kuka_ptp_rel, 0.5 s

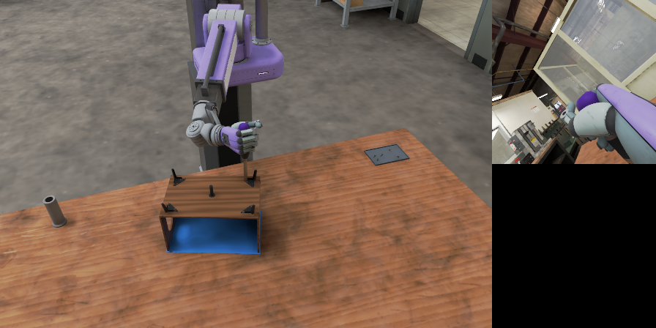R joints 26 74 55 111 -73 -31, 654 -52 353, 19 97 12, 94 -22 28, 0, tips 36 65 102, 19 32 74, 5 29 74, -9 26 69, -20 27 69. Torso joints 695. Base. Camera 1567 -364 1031, -74 20 -64, 29 96 -3

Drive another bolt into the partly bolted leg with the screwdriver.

PTP_REL {A1 1.25, A2 -0.28, A3 16.9, A4 2.16, A5 0.18, A6 7.81}
SET_index({index_x 0.7, index_y -1.1, index_z -0.1})
SET_little({little_x -1.1, little_y -0.8, little_z -0.9})
